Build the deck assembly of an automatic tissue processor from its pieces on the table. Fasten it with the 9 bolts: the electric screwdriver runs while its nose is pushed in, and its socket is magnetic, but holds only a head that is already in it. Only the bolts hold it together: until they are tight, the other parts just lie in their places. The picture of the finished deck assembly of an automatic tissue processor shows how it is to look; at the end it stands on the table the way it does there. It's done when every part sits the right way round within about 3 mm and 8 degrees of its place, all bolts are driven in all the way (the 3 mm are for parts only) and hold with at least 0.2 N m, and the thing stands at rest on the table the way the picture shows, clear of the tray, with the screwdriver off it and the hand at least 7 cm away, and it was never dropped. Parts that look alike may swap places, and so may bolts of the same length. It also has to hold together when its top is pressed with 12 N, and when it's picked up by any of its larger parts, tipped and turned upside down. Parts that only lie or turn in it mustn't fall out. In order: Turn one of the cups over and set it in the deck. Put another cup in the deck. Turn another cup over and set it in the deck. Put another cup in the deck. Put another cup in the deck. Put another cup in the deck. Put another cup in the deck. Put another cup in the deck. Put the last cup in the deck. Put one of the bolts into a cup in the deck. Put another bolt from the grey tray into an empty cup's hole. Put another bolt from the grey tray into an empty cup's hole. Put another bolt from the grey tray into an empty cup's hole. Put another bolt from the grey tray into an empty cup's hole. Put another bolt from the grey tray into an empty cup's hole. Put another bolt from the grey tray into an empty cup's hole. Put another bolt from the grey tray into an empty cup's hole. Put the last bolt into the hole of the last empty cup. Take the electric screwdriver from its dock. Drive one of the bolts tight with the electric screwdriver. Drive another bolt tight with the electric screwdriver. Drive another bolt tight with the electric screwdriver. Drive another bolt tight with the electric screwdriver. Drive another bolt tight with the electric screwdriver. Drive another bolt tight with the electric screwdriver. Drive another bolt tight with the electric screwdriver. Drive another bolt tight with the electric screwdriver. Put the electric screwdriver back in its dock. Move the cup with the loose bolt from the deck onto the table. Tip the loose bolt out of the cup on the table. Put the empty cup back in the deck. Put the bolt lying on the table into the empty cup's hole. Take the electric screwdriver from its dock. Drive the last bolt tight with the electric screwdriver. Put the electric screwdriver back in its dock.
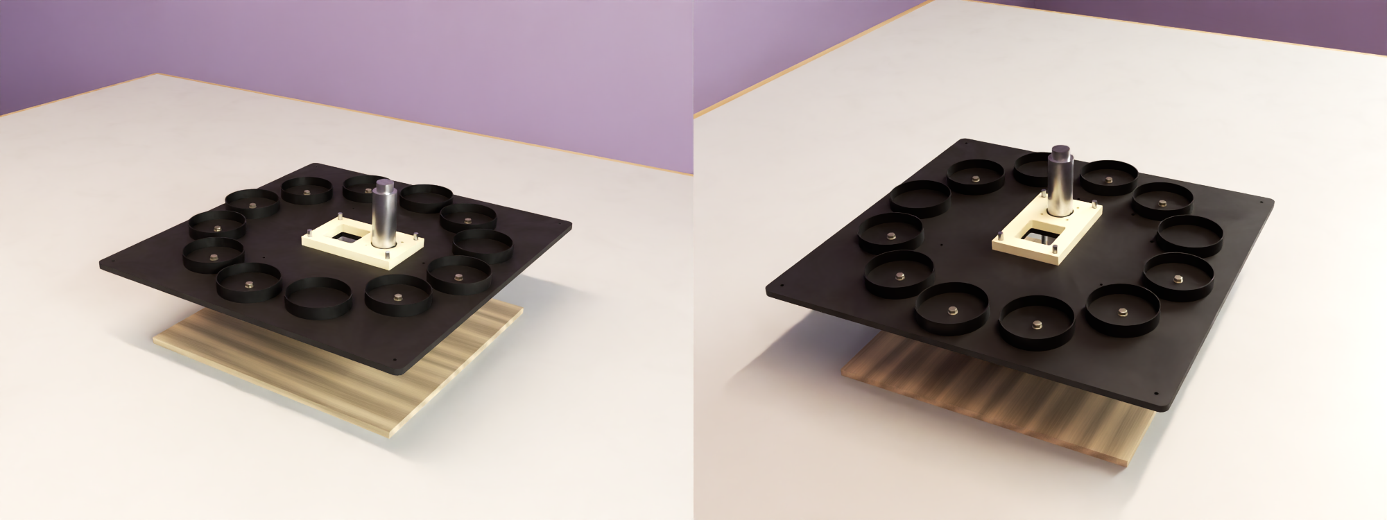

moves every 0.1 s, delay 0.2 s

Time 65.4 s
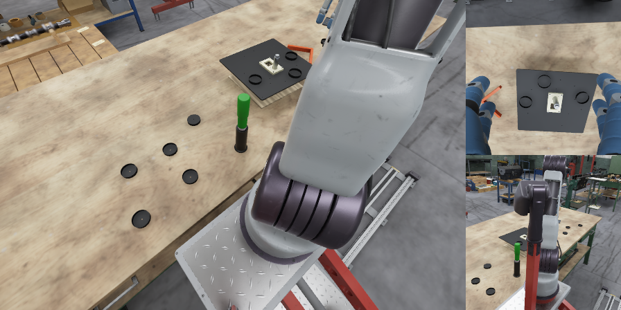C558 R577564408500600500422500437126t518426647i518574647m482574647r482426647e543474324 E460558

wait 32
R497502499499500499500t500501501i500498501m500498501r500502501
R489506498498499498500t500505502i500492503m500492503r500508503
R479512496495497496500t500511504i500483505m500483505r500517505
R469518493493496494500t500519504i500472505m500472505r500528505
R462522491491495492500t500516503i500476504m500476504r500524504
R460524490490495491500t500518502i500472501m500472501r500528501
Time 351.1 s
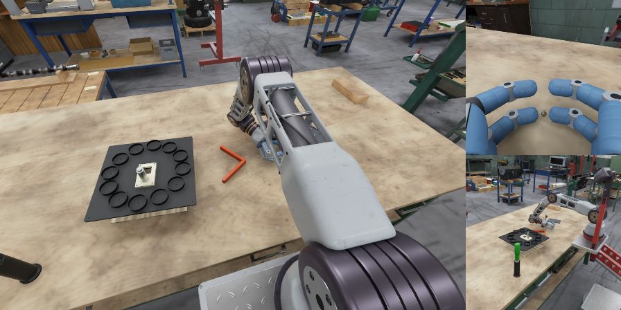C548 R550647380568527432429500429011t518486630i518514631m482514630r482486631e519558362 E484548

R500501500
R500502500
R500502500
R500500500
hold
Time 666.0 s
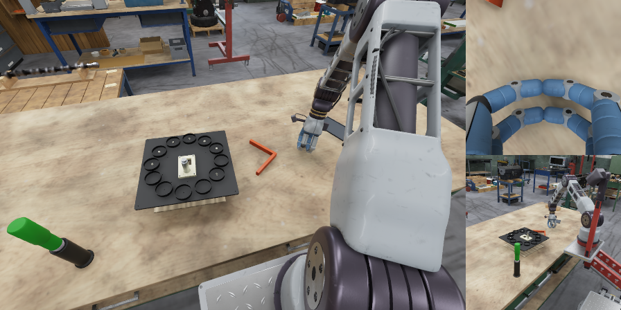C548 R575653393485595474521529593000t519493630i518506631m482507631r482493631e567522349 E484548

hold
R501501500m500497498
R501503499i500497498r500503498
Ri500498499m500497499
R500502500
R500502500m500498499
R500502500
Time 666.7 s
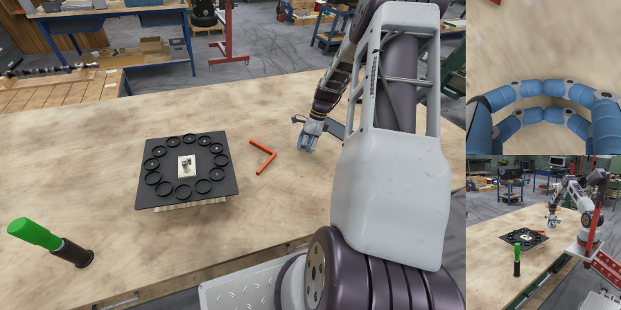C548 R575654392484595474522529593000t519493630i518506631m482507631r482493631e568522349 E484548

R500501500
R500501500t500501500r500502499
R500502500
R500500500
hold
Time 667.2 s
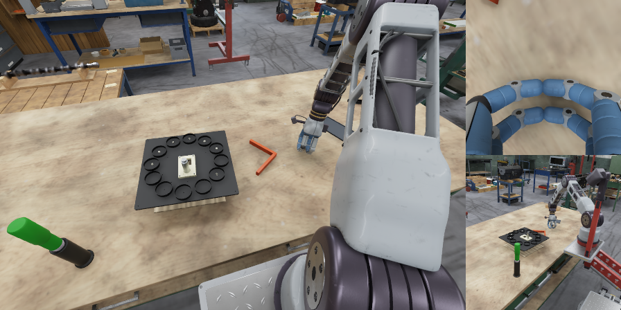C548 R575654392485595474522529593000t519493631i518506631m482507631r482493631e568523349 E484548

hold
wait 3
Rt500501499i500499499m500499499r500501499
Rt500498499i500502499m500502499r500499499
Rt500496500i500504500m500504500r500496500
Ri500504500r500496500
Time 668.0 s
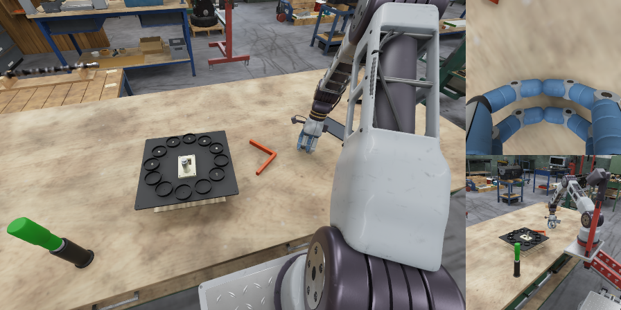C548 R575654392485595474522529593000t519493631i518506631m482507631r482493631e568523349 E484548

hold
Rr500499500
Rt500497500i500504500m500506501r500497500
R500499500r500497500
Rm500507501
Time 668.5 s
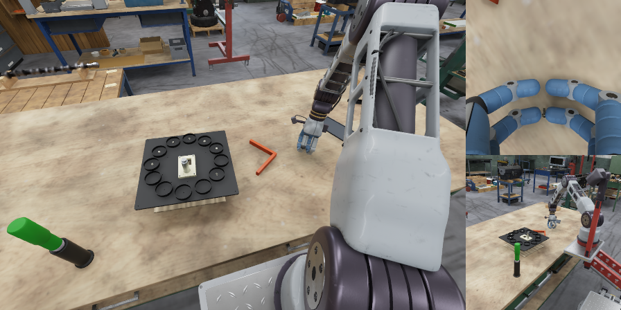C548 R575654392485595474522529593005t519489631i518510631m482510630r482489631e568523349 E484548

R500499500m500504500
Rm500500499
hold
Rm500498500
hold
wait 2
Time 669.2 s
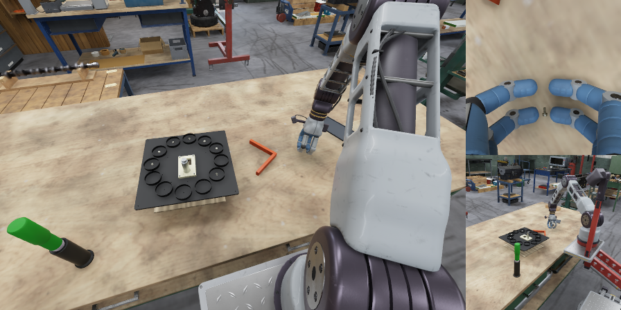C548 R575654392484595474522529593012t519486631i518514631m482515631r482486631e568523349 E484548

R501498500502500503500
R501496500504500508500
R502496499507501514500
R503497498510502519500
R505497498511502521500
R505497498511502522500
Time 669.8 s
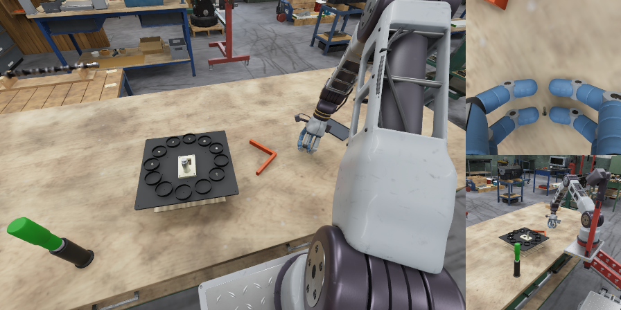C548 R575653393474594480519526595012t519486631i518514631m482514631r482486631e572522347 E484548

R504498498511503523500
R505497498511503523500
R505498499511504523500
R505498498511504523500
R506499498510505523500
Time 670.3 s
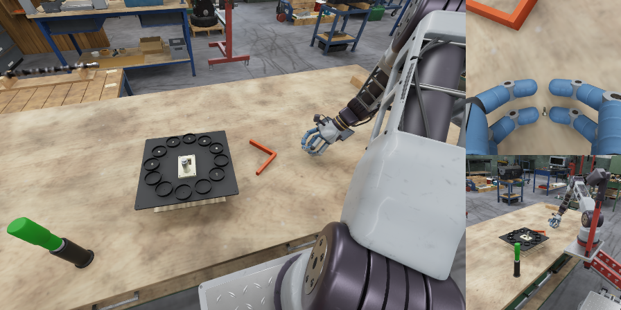C548 R576650392438579499516513598012t519486631i518514631m482514631r482486631e588526343 E484548

R506499498510505523500
R505500498509505523500
R505500498508505522500
R504501498507504518500
R502501498505503513500
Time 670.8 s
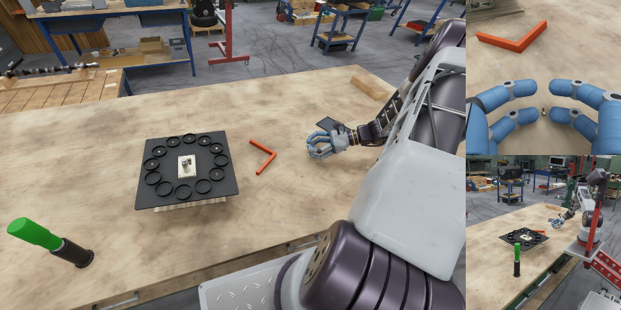C548 R579649392413546518521502598012t519486631i518514631m482514631r482486631e603540340 E484548

R501501499502502508500
hold
R500500500
hold
hold
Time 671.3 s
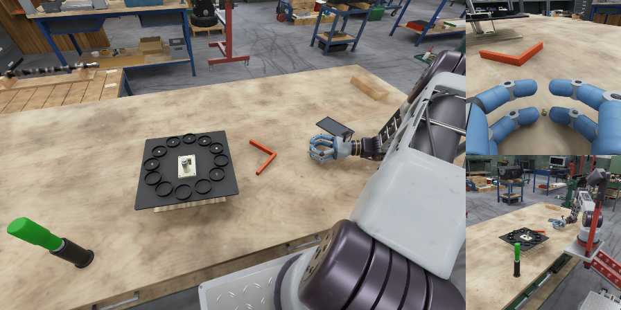C548 R580648391407526525526500597012t519486631i518514631m482514631r482486631e608551339 E484548

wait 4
R500500500500496500500
R500501501501492501500
R500502501501490502500
R500502500500491502500
hold
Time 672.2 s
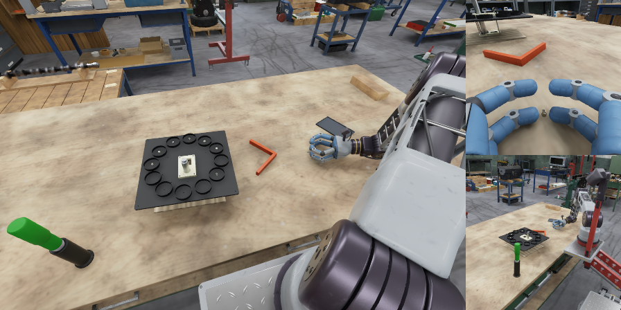C548 R580648391405525519520500598012t519486631i518514631m482514631r482486631e608552340 E484548

R500501500
R500502500
hold
R500501500
R500501500500499500500
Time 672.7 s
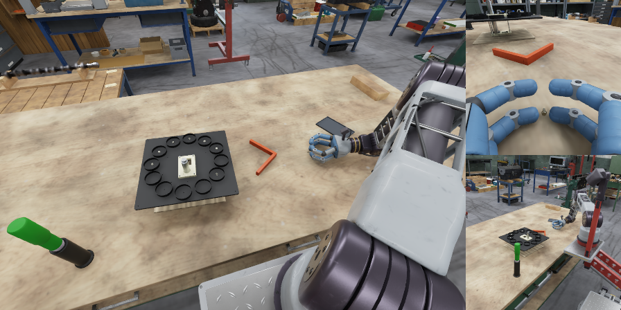C548 R580649391403523512512500599012t519486631i518514631m482514631r482486631e607556342 E484548

R500502500
R500502500500500500500
R500500500500500500500
hold
hold
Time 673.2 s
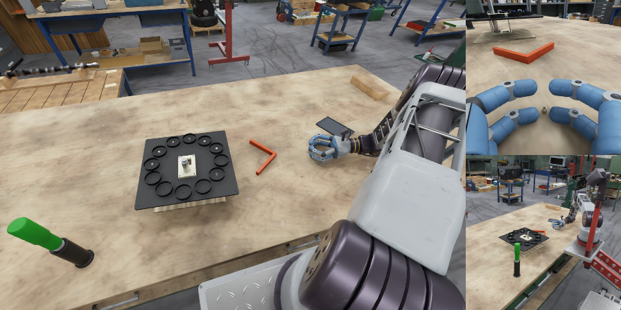C548 R580650391403523511511500599012t519486631i518514631m482514631r482486631e607557342 E484548

R500500500r500499500
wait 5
Rt500503500i500497500m500497500r500503500
Rt500505500i500495500m500495500r500505500
Ri500495500m500495500r500505500
Rt500504500i500495500m500495500r500505500
Rt500504500i500495500m500495500r500505500
Rt500504500i500495500m500495500r500505500
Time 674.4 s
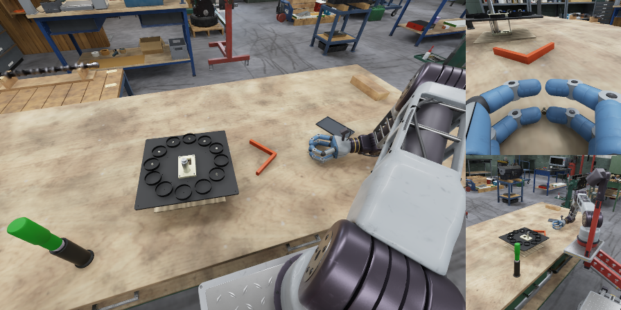C548 R580650391403523511511500599003t519491631i518510631m482510631r482490631e607557342 E484548

Rt500499499i500499499m500499499r500501499
Rt500501498i500496497m500495497r500504497
Rt500503496i500493495m500492494r500508494
Rt500505497i500492495m500491494r500509494
hold
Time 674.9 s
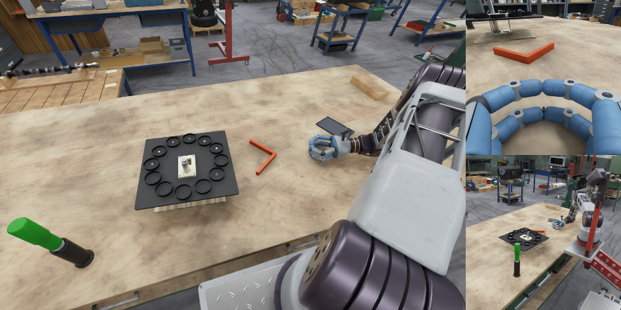C548 R580650391403523511511500599000t519493630i518506630m482508631r482492631e607557342 E484548

hold
Rt500503498i500495497m500492495r500508495
Rt500502499i500496498m500494496r500507496
Ri500497498r500506496
Rt500501499i500498499m500495497r500505497
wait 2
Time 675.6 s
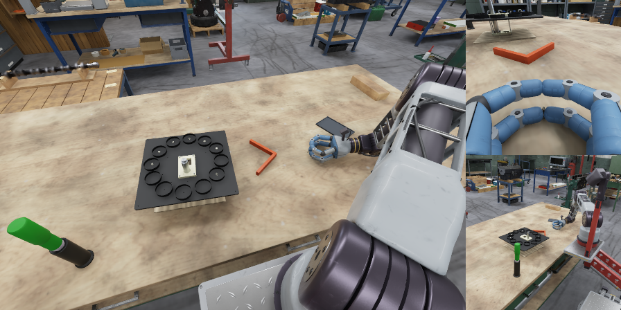C548 R580650391403523511511500599000t519493630i518505630m482508631r482492631e607557342 E484548

Ri500498499m500496498r500504498
Rt500501500
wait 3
R499498499500500499500
R496492498500501497500
R491486497499502494500
R484483494498504489500
R479482491497506485500
R477481490497506483500
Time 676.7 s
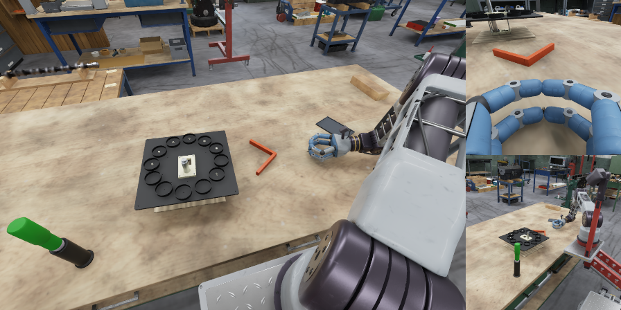C548 R578647390405528512513500599000t519492630i518505630m482508631r482492631e606550342 E484548

R477482490496506483500
R477482489496506483500
R476483488495506483500
R475484490495506483500
R475485491495506484500
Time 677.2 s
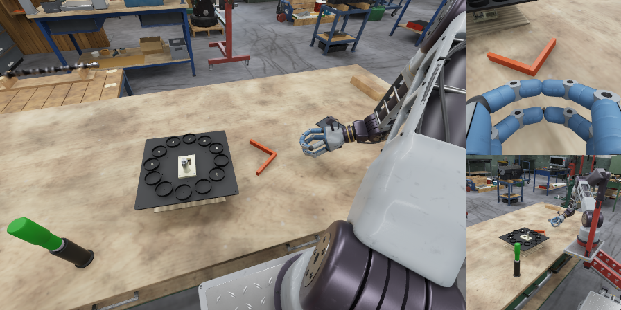C548 R566638385419555520524500597000t519492630i518505630m482508631r482492631e593520336 E484548

R475485490494507484500
R474485489494507484500
R471485489494508484500
R470486489493509484500
R468487488492509485500
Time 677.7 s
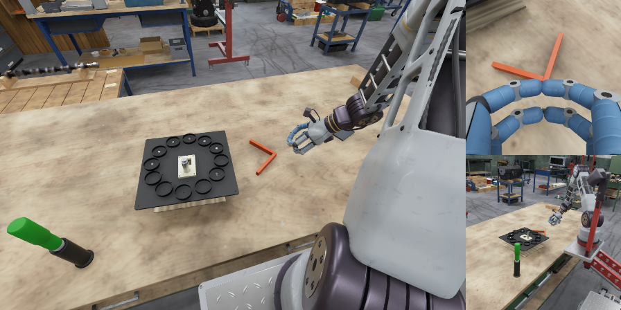C548 R554631380442578522536501593000t519492630i518505630m482508631r482492631e572497327 E484548

R467489487492510486500
R465490485492511487500
R463491484493512488500
R462494484493512491500
R463495484494512493500
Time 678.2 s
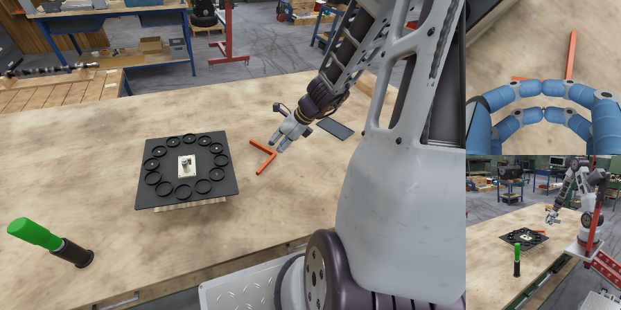C548 R537625373469593519553501585000t519492630i518505630m482508631r482492631e550484315 E484548

R461497482494514494500
R457498480495515495500
R455501478496515496500
R456502477497516497500
R457503477497516498500
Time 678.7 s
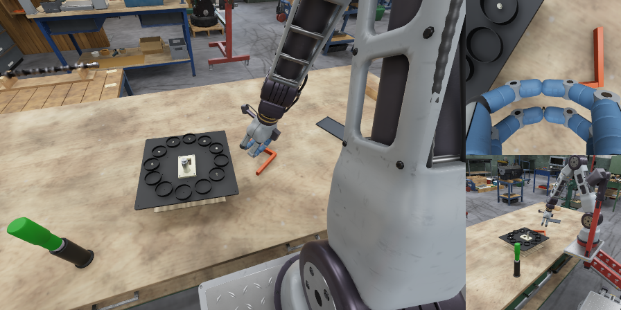C548 R516623363486598514571501570000t519492630i518505630m482508631r482492631e534480307 E484548

R457504477497516499500
R457505477497515499500
R458505477497515499500
R458506477498516500500
R456507477499516500500
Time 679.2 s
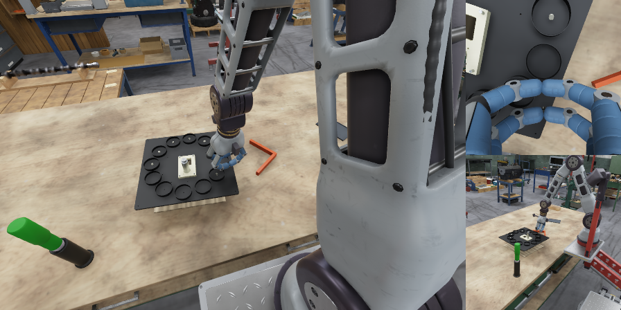C548 R493624351494599511588500548000t519492630i518505630m482508631r482492631e519480303 E484548

R456507476500515500500
R458507476500515501500
R465506480500513501500
R474504486499509500500
R484502492499505500500
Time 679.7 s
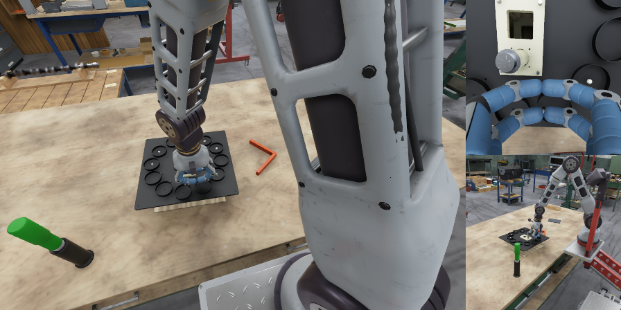C548 R471628338498599511598500522000t519492630i518505630m482508631r482492631e504483298 E484548

hold
R499500500500501501500
hold
hold
hold
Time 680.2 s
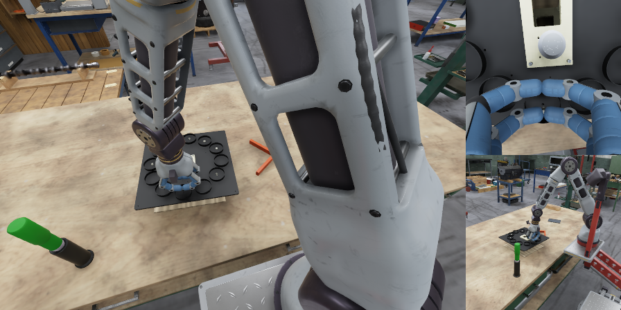C548 R463629334498599511599500513000t519492630i518505630m482508631r482492631e499484297 E484548

hold
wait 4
R500501499501500500500
R500503499502499500500
R499504499502499500500
R500504499
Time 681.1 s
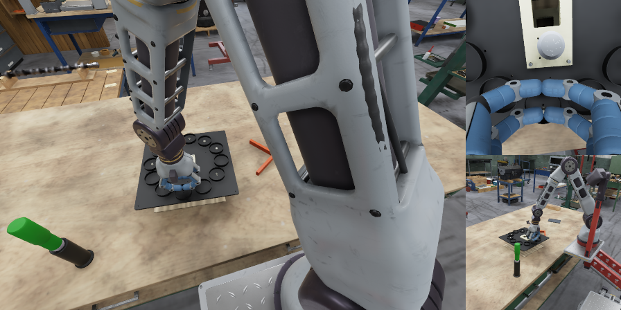C548 R463629334498599511599500512000t519492630i518505630m482508631r482492631e499484297 E484548

R500503499
hold
hold
hold
hold
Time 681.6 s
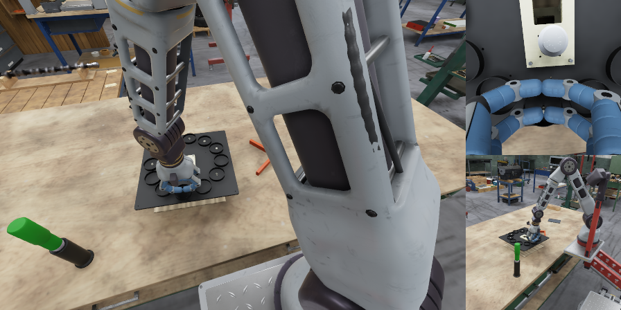C548 R463631334498599513599500513000t519492630i518505630m482508631r482492631e498485297 E484548

hold
hold
hold
hold
R500500501500501500500
R500501501500503500500
R500501501499503500500
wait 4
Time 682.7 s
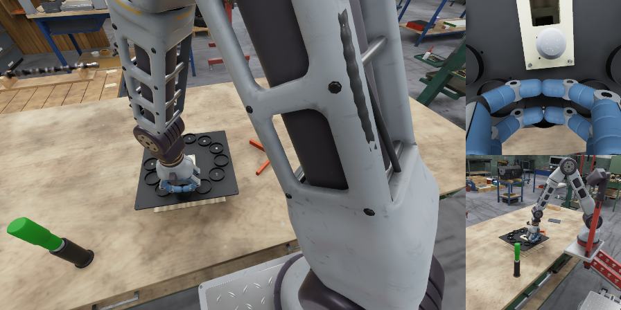C548 R463631334498599512599500510000t519492630i518505630m482508631r482492631e498485298 E484548

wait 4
R500501499
hold
hold
R500501500
hold
hold
hold
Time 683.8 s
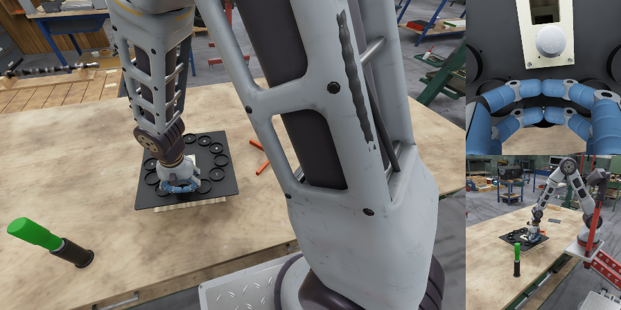C548 R463631334498599512599500510000t519492630i518505630m482508631r482492631e497485298 E484548

hold
hold
R500501499
hold
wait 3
R500500501
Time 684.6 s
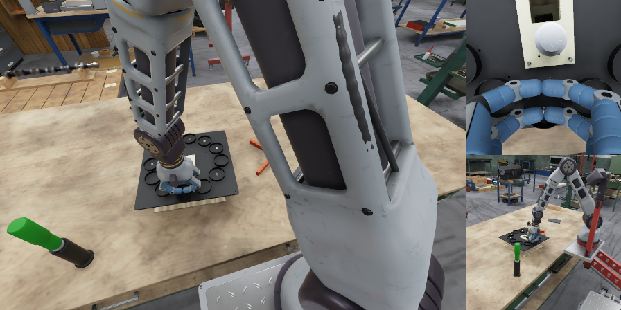C548 R463632334498599512599500510000t519492630i518505630m482508631r482492631e497486298 E484548

R501501501
hold
hold
hold
R500501500
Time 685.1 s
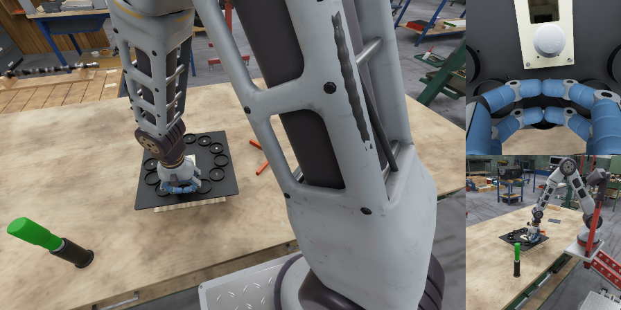C548 R463632334498599512599500510000t519492630i518505630m482508631r482492631e497486298 E484548

hold
Ri500499500
hold
hold
hold
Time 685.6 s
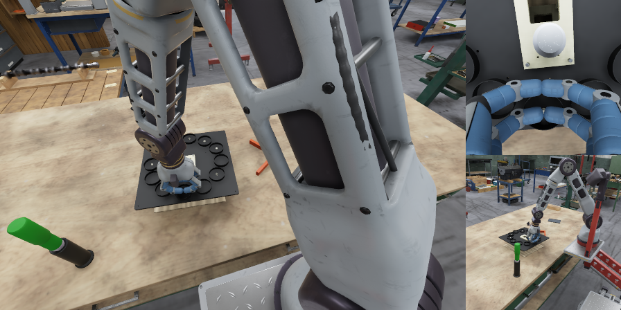C548 R463632334498599512599500510000t519493630i518504629m482508631r482492631e497486298 E484548

hold
hold
Ri500500499m500497498r500503498
Rt500499500i500503500m500499499r500501499
Rt500497500i500505501m500502499r500498499
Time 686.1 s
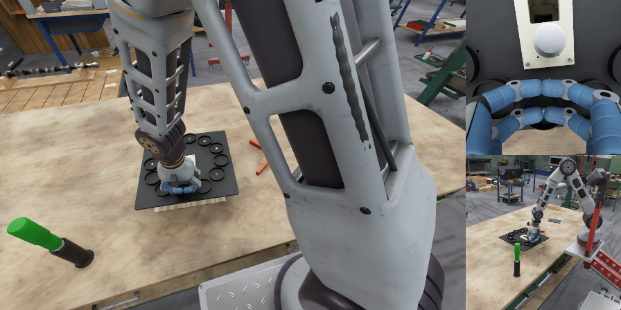C548 R463632334498599512599500510000t519493630i518504630m482508631r482492631e497486298 E484548

Rt500496501i500506502m500503500r500497500
Rm500503500r500497500
hold
R500499500i500501500
R500498500
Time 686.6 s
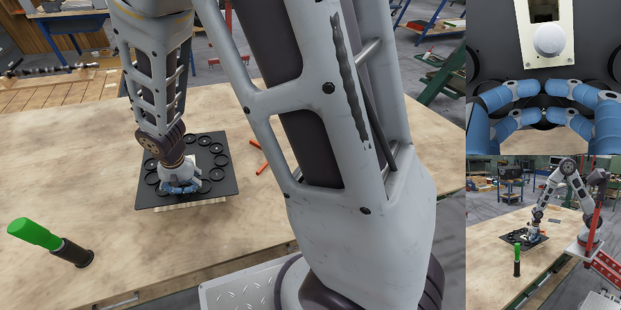C548 R463632334498599512599500510005t519489631i518510631m482510631r482490631e497486298 E484548

R500496500
R500494500
R500495500
hold
R500499500
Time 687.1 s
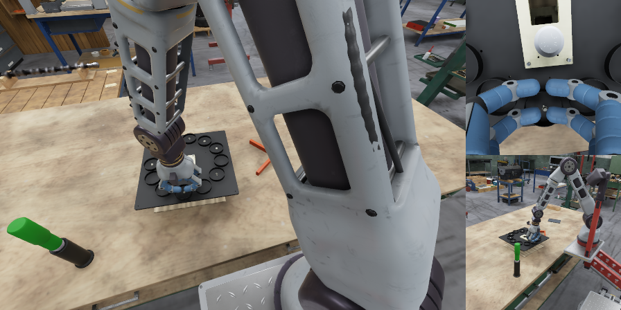C548 R463630334498599512599500510006t519489631i518511631m482511631r482489631e498485297 E484548

hold
hold
hold
hold
hold
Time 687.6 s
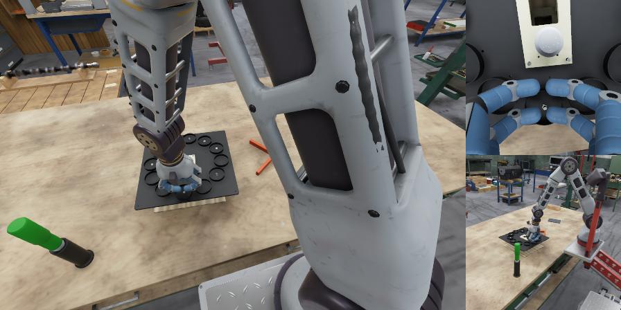C548 R463630334498599512599500510006t519489631i518511631m482511631r482489631e499485297 E484548

hold
hold
hold
hold
hold
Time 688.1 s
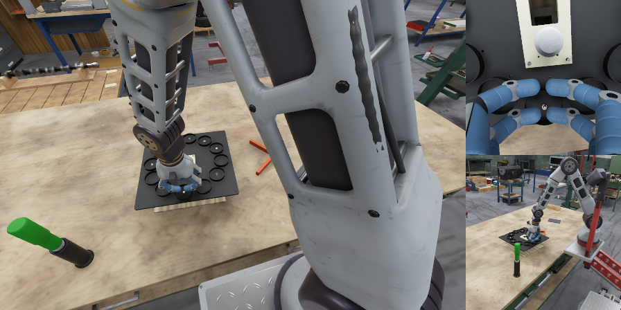C548 R463630334498599512599500510006t519489631i518511631m482511631r482489631e499485297 E484548

hold
hold
hold
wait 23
R500496500
R500488501
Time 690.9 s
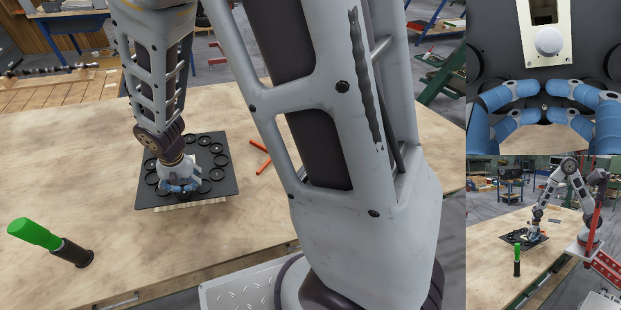C548 R463630334498599512599500510006t519489631i518511631m482511631r482489631e499485297 E484548

R503479502501501500500
R509473505501502499500
R519475510500502499500
R532484517500502499500
R541492522500502498500
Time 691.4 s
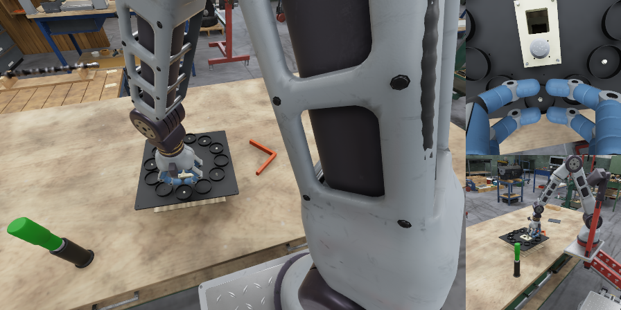C548 R466620336499599513600500508006t519489631i518511631m482511631r482489631e504481293 E484548

R544496524500502498500
R544497524500502499500
R544498524500502499500
R543498524501502498500
R544498524501502498500
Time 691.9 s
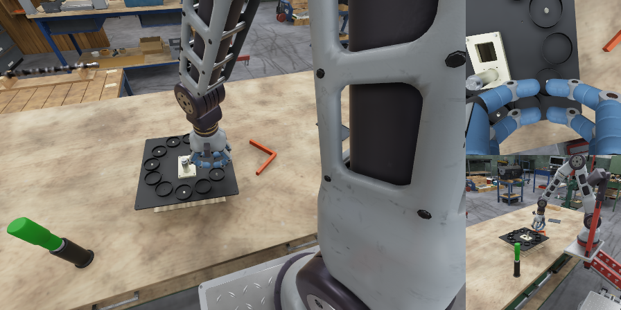C548 R488617347501599513600498505006t519489631i518511631m482511631r482489631e517477294 E484548

R544498524501502498500
R545498524500502498500
R544498523500502498500
R544498523
R543499524501502499500
